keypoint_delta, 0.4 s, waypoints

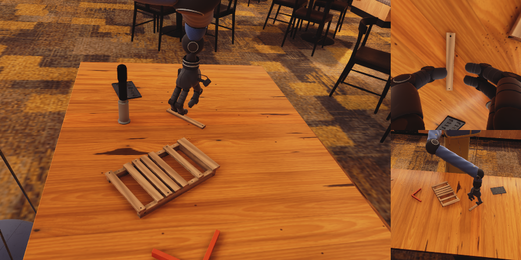R 28 647 1028, -1 100 -1, -58 -1 -81, 34, tips 0 -29 159, 15 27 160, -15 28 160. Base. Camera 708, 6 58 81, 100 -10 0

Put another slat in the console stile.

R502507510504500506499501498t500500500i500500500m500500500 B500500500
